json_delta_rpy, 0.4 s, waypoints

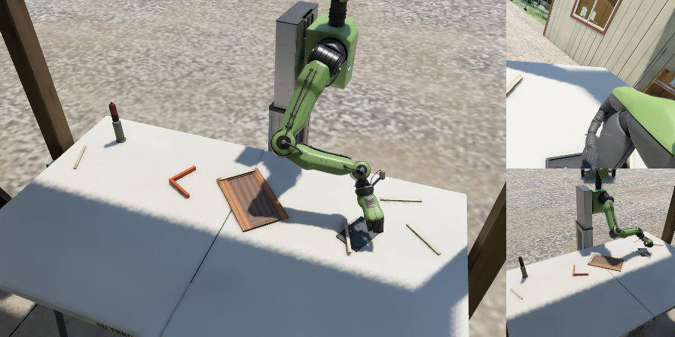R 418 -481 45, 22 -9 -97, 55 -81 19, 0, tips 17 39 106, 19 52 108, 6 44 69, -10 41 61. Base. Camera 486 -1569 1197, -35 68 -65, 89 45 -1

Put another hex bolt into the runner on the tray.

{"arm": {"position": {"x": 0.0, "y": -0.2, "z": 12.8}, "rotation": {"roll": 0.1, "pitch": 0.0, "yaw": 0.0}, "thumb": {"thumb_x": 0.2, "thumb_y": 1.0, "thumb_z": -0.9}, "index": {"index_x": 0.3, "index_y": -1.6, "index_z": -0.9}, "middle": {"middle_x": -0.1, "middle_y": -0.1, "middle_z": 0.3}, "ring": {"ring_x": 0.0, "ring_y": -0.2, "ring_z": 0.8}}, "base": {"forward": 0.3, "left": 0.0, "turn_left": -0.1}}
